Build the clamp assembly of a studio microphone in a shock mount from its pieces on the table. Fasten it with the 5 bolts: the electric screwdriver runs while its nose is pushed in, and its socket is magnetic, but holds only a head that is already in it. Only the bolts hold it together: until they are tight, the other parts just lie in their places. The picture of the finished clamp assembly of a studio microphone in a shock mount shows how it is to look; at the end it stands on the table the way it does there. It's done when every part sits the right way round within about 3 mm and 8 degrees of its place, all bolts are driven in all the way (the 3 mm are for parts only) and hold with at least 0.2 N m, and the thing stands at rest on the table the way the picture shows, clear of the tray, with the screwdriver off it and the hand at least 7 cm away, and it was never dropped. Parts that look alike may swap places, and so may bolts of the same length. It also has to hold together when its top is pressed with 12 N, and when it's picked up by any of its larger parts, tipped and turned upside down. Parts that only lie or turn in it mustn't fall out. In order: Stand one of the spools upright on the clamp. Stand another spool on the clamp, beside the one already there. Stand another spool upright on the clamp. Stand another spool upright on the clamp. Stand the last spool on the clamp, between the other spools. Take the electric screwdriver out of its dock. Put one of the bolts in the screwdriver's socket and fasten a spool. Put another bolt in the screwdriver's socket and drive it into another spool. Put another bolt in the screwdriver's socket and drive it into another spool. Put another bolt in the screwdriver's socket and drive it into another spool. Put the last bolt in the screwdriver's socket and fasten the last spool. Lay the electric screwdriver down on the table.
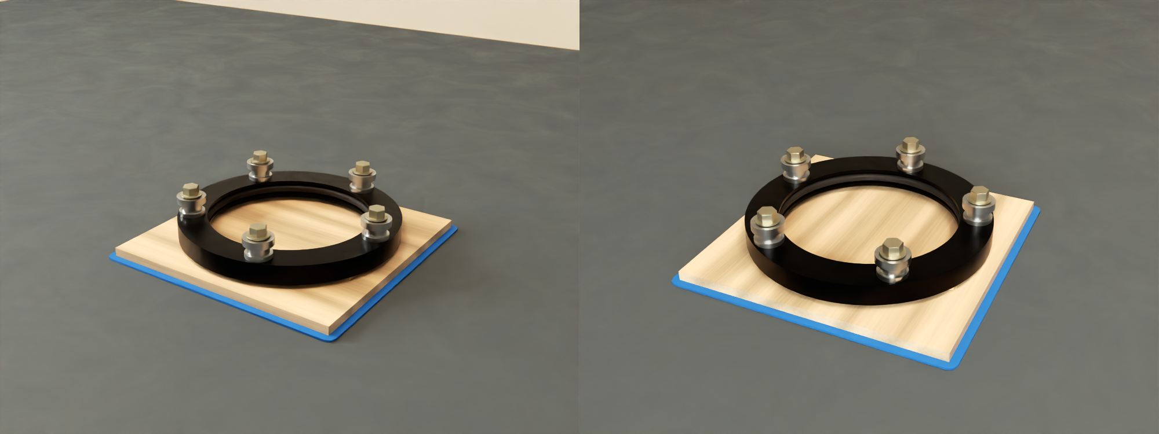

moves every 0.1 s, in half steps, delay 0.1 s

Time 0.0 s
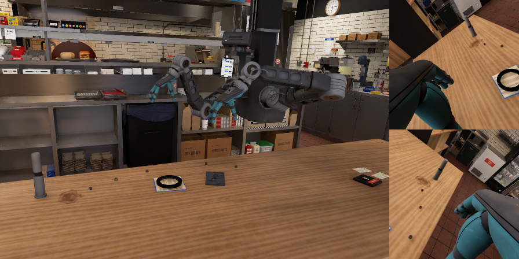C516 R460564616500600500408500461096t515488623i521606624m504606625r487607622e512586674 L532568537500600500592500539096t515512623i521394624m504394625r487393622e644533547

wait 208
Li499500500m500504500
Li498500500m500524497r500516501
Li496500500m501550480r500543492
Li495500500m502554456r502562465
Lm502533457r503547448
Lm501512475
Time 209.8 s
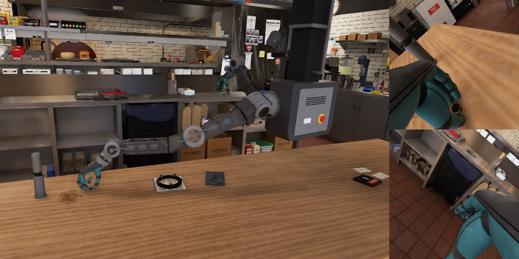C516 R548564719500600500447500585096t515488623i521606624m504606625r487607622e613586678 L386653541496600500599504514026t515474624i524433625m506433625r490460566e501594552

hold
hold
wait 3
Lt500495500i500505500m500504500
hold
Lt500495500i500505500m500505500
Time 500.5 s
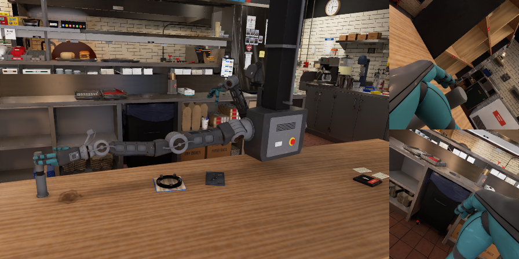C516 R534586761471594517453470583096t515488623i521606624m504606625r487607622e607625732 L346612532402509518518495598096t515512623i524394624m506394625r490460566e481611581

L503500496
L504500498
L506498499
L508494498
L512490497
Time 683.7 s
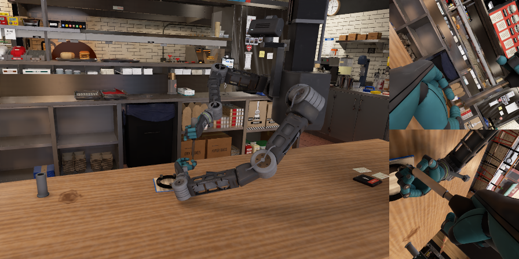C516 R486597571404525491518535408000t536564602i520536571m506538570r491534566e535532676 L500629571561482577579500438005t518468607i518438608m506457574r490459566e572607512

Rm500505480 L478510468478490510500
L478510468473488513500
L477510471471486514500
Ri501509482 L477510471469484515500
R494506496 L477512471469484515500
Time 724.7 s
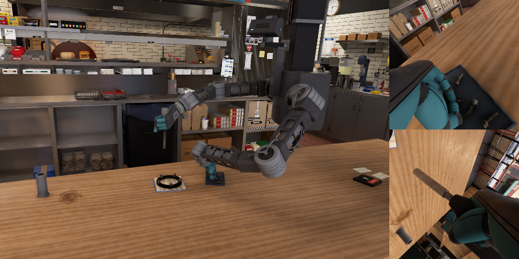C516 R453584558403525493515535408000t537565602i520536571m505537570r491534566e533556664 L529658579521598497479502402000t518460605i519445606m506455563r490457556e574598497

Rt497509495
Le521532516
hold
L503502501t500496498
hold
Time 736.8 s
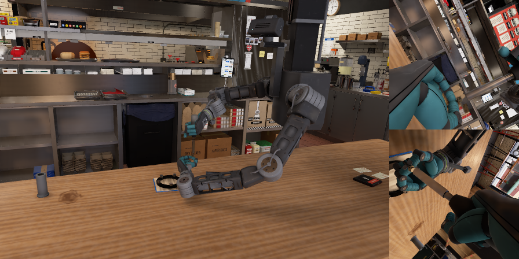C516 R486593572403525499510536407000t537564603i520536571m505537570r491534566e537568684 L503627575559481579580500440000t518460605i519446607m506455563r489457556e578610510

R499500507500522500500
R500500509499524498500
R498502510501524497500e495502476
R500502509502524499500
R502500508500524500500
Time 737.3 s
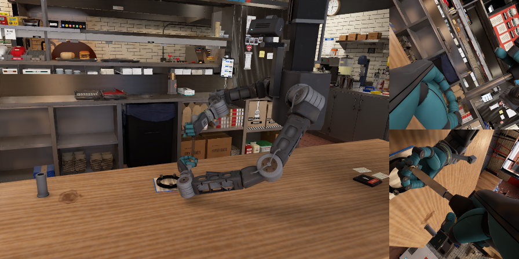C516 R486594576405526520490536407000t537564603i520536571m505537570r491534566e536570677 L503627575559481579580500440000t518460605i519446607m506455563r489457556e578611510

R503500507499524498500
R502500508500522500500
R501500506500518500500
R500500504499512498500t497510494
R498498501
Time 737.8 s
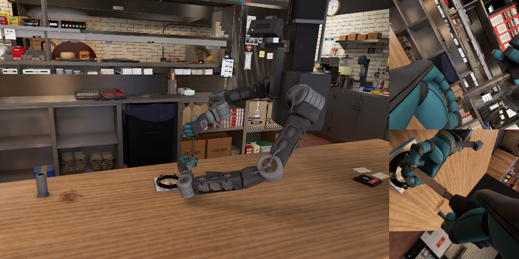C516 R487594578410525537474536410000t537564603i520536571m505537570r491534566e536571672 L503627575559481579580500440000t518460605i519446607m506455563r489457556e578611510

hold
Li504516488
R500498500
hold
hold
Ri502509483
hold
hold
hold
hold
hold
hold
hold
Rt497510493
hold
Ri501509483
hold
hold
hold
hold
Rt497509495
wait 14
R500500500
R500502500
R501504502
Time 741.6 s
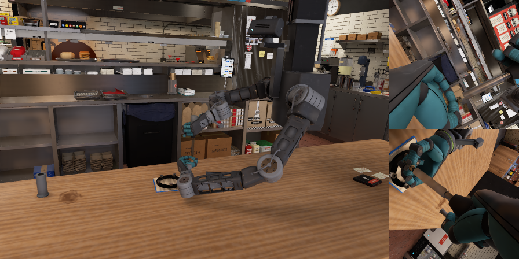C516 R486594579411526538472536411000t537564602i520536571m505537570r491534566e536571671 L503627575559481579580500440000t518460605i519446607m506455563r489457556e578611510

R501504502
hold
R500502500i502509483
Lt501484490
R499502503
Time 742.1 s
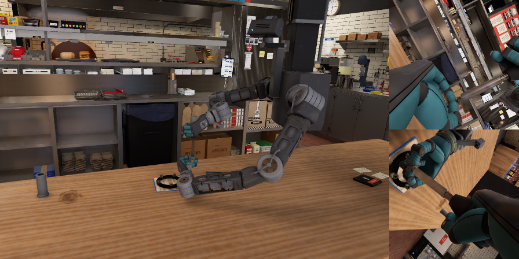C516 R487595579411525538472536411000t537564602i520536571m505537570r491534566e536572671 L503627575559481579580500440000t518460605i519446607m506455563r489457556e578611510

hold
R500502500
R501504497
R501506497
R500498500
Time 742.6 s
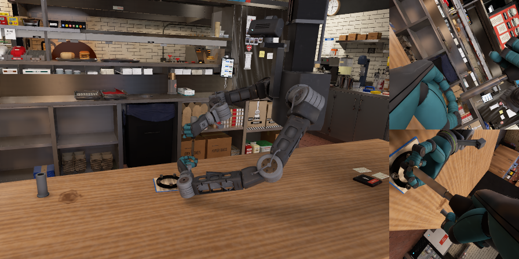C516 R487596579411526538472536411000t537564602i520536571m505537570r491534566e536572671 L503627575559481579580500440000t518460605i519445607m506455563r489457556e578611510

hold
hold
hold
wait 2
Lt503485491
hold
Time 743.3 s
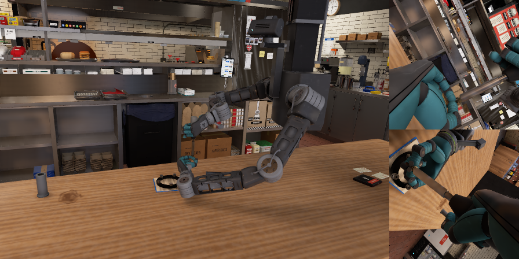C516 R487596579411526538472536411000t537564602i520536571m505537570r491534566e536572671 L503627575559481579580500440000t517460605i519445607m506455563r489457556e578611510

hold
hold
hold
hold
Ri501509483
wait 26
Ri502509483
hold
hold
Rt498509494
hold
R500498500 Lt504484491
R500496500
R502496499
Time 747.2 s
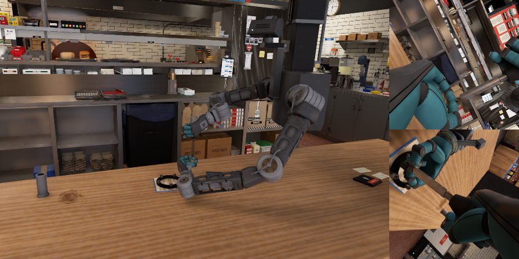C516 R487595579411526538472536411000t537565602i520536571m505537570r491534566e536572671 L503627575559481579580500440000t518460605i519445607m506455563r489457556e578611510

R502496499
hold
R500500500
hold
R500502500t497509495
R500502500
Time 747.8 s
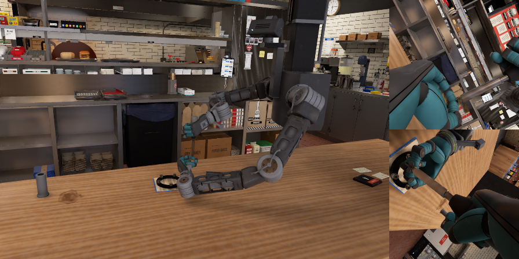C516 R487595579411526538472536411000t537565602i520536571m505537570r491534566e536572671 L503627575559481579580500440000t518459605i519445607m506455563r489457556e578611510

R500502500
R500504500
R501504502
R501504502i501509483
hold
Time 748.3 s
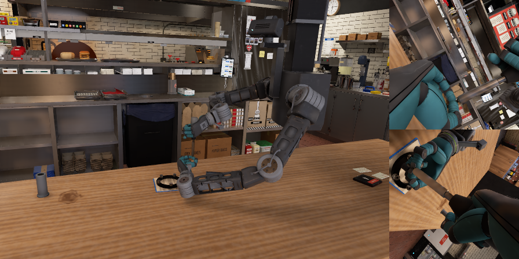C516 R487596579411525538472536411000t537564602i520536571m505537570r491534566e537573671 L503627575559481579580500440000t518459605i519445607m506455563r489457556e578611510

R500502500t496510494
hold
hold
hold
Li504517487
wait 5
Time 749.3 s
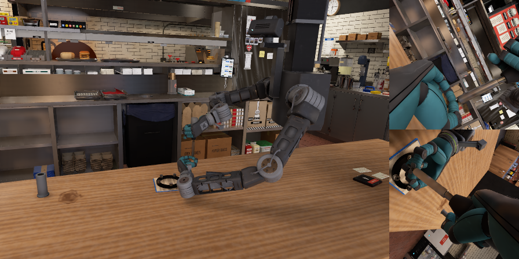C516 R487597579411526538472535411000t537564603i520536571m505537570r491534566e537573671 L503627575559481579580500440000t518459606i519445607m506455563r489457556e578611510

hold
hold
hold
hold
hold
hold
Rt497510494
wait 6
L500500500t502488493i503513490
Rt498510493 Lt501496498i501505497
Lt500501500i500499500
Lt500503500i500497500
Lt500506502i499495500
Lt500507500i499494500m500501505r500502504
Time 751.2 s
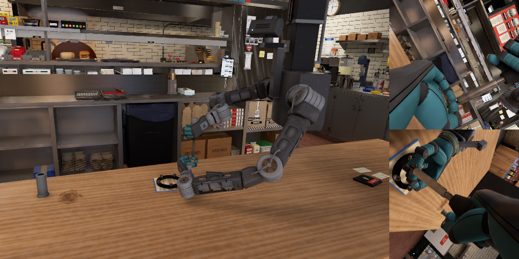C516 R487597579411526538472536411000t537565602i520536571m505537570r491534566e537573672 L503627575559480579580500440000t518461606i519443607m506455563r489457556e578611510

Lm500502507r500501505
Lt500503500m500502508r501501505
Lm500500506r501501506
Ri502509483 Lm500500502
Lm500499502r500501504
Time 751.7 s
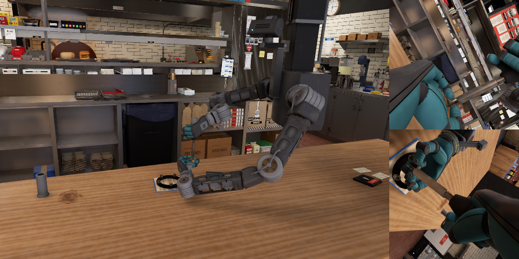C516 R487597579411526538472536411000t537565602i520536571m505537570r491534566e537573672 L503627575559481579580500440005t518468606i518438607m506457572r490459563e578611510

Rt497509495 L499500498m500499502
L496502495
R500498500 L488504488498500501500
R497498499 L481506480495500504500
R490504498500496500500 L479506475490500507500
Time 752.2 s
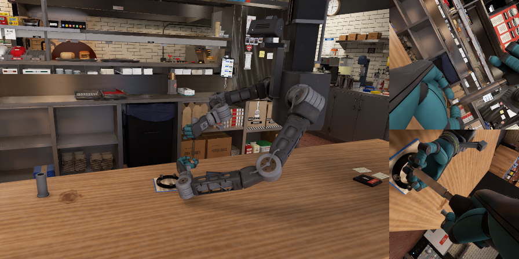C516 R487597579411526538472536411000t537564602i520536571m505537570r491534566e537573671 L501628573559482579580500440006t518468607i518438607m506456574r490460566e577610511

R482512495500490500500 L479510470484500512500
R471526496499482498500 L479514470476500519500
R460538495499474498500 L480516472472500520500
R449548491499468498500 L480516472470500521500
R440550487500466500500 L482514471468500522500
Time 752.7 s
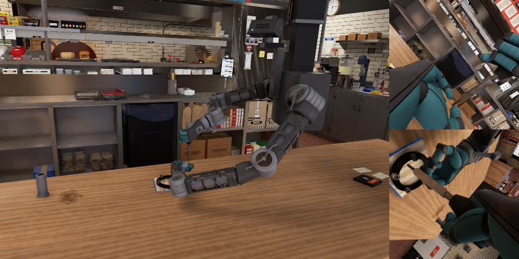C516 R478605577406525521489536407000t537564602i520536571m505537570r491534566e538574677 L495633565559510580580500440006t518468607i518438607m506456574r490460566e571604508

R443544488500466500500 L483514470468500522500
R450536489499468498500t496510494 L482514473469500524500
R462524494499478498500 L481514476469500524500
R474514497499486498500 L480512477470500521500
R489506496499492498500i501509483 L481514474470500521500
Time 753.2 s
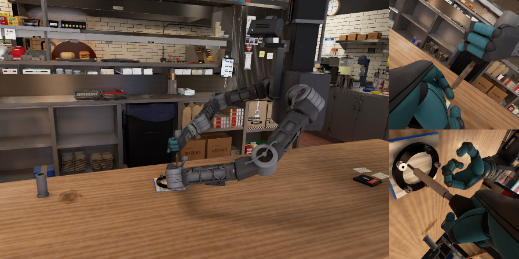C516 R466614574403525500509536407000t537564603i520536571m505537570r491534566e538574679 L491637558554541573580500440006t518468607i518438607m506456574r490460566e570600503

L482514471471500523500
L482514473472500520500e500480478
L484512477474500519500
R498498501 L487508482480500514500
L493506490488500508500
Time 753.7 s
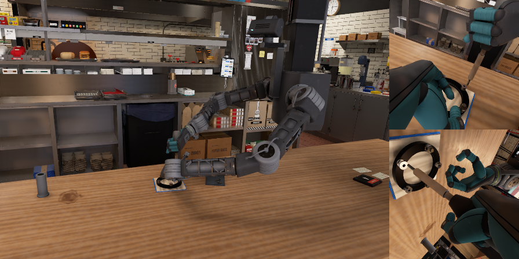C516 R466614573403525498511536407000t537564603i520536571m505537570r491534566e538574679 L485642550544568559580500440006t518468607i518438607m506456574r490460566e570595497

L496504497495500504500
L499502498
hold
hold
hold
hold
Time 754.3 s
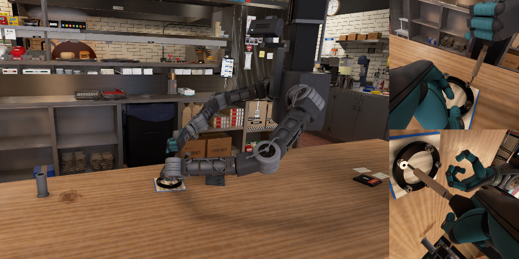C516 R465614574403525498511536407000t537564603i520536571m505537570r491534566e538574679 L485643549542571557580500440006t518468607i518438607m506456574r490460566e570594497

hold
Rt497510493
hold
hold
hold
hold
Rt498509495
hold
hold
hold
Rm502506480
hold
hold
Rm501506480
hold
hold
hold
Ri502509483
Rt497510494
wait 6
Rt496510494
hold
Ri501509483
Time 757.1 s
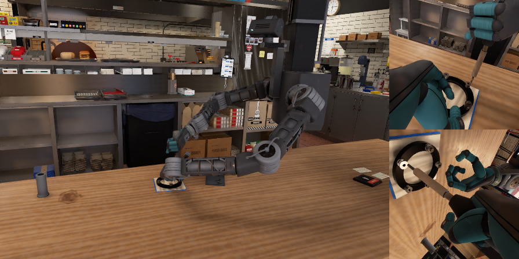C516 R465614574403525498511536407000t537564603i520536571m505537570r491534566e538574679 L485643549542571557580500440006t518468607i518438607m506456574r490460566e570594497

hold
hold
hold
Rm500506480
hold
Rt497510493
hold
Rm501506480
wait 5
Rt497509495
hold
hold
hold
hold
Ri502509483
Rm502506480
hold
hold
hold
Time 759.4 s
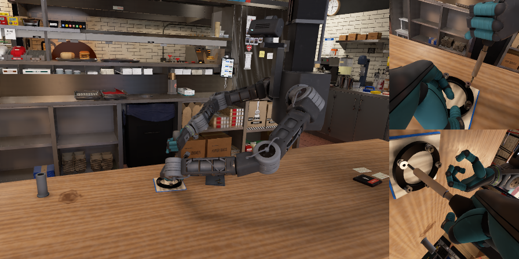C516 R465614574403525498511536407000t537565602i520536571m506537570r491534566e538574679 L485643549542571557580500440006t518468607i518438607m506456574r490460566e570594497

Rm501506480
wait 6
R500500500t498509494
R497502499
R494506501i501509483
R494508501
R495508503
hold
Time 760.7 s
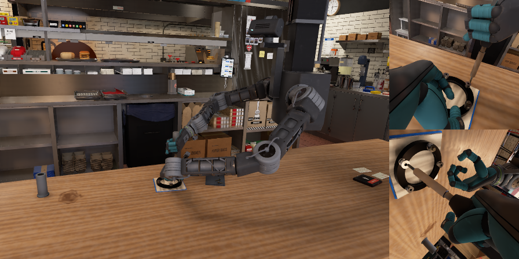C516 R464616574403525498511536407000t537565602i520536571m506537570r491534566e538574679 L485643549542571557580500440006t518468607i518438607m506456574r490460566e570594497

R498502501
hold
R500502500
R500502500t497509495
R501502502
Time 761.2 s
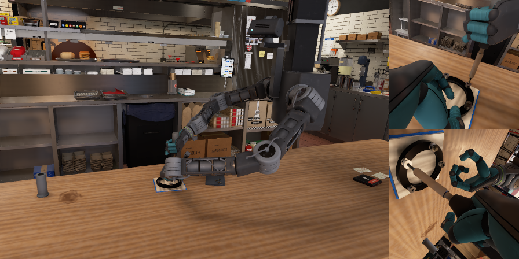C516 R464617574403525498511536407000t537565602i520536571m506537570r491534566e538575679 L485643549542571557580500440006t518468607i518438607m506456574r490460566e570594497

R501504502m500506480
R501506502
R500506500
R499504498
R499504498m501506480
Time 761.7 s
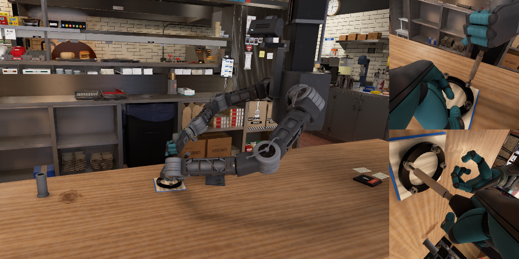C516 R464618574403525498511536407000t537564602i520536571m505537570r491534566e539576679 L485643549542571557580500440006t518468607i518438607m506456574r490460566e570594497

R499504498t496510494
R498504496
R496504497
R497506499
R500508500
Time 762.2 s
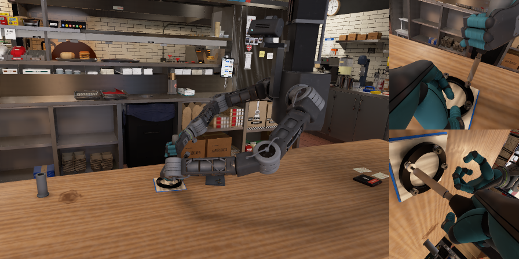C516 R464619574403525498511536407000t537564603i520536571m505537570r491534566e539577678 L485643549542571557580500440006t518468607i518438607m506456574r490460566e570594497

R501508502
R500506500
R500498500i502509483
hold
hold
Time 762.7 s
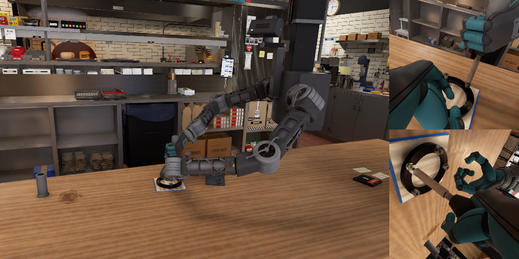C516 R464620574403526498512536408000t537564603i520536571m505537570r491534566e539577678 L485643549542571557580500440006t518468607i518438607m506456574r490460566e570594497

hold
hold
hold
R500500500m502506480
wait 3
Rm501506480
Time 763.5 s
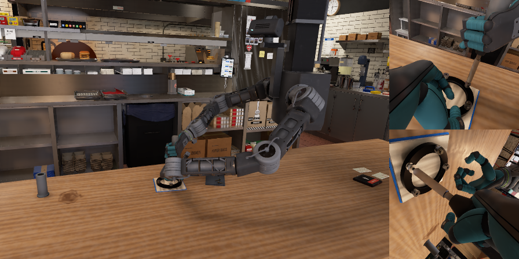C516 R464620574403526498511536407000t537565603i520536571m505537570r491534566e539577678 L485643549542571557580500440006t518468607i518438607m506456574r490460566e570594497

Rt497510493
hold
hold
hold
hold
hold
Rt498509495
hold
Ri501509483
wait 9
Rt497510494
hold
hold
Rm500506480
Rt496510494
hold
hold
Rm501506480
R500498500i502509483
R500496500
R500492500
R500490500
R499492498
R499494498
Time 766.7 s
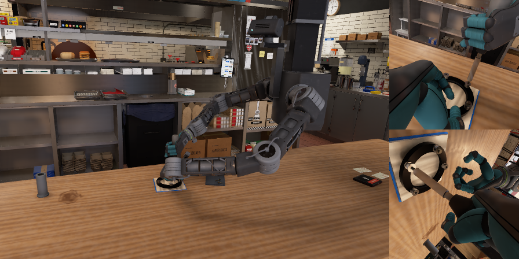C516 R464619574403525498511536407000t537565603i520536571m505537570r491534566e539577678 L485643549542571557580500440006t518468607i518438607m506456574r490460566e570594497

R498496496
R498498496
R500500496
R500502496t497510493
R499504498m502506480
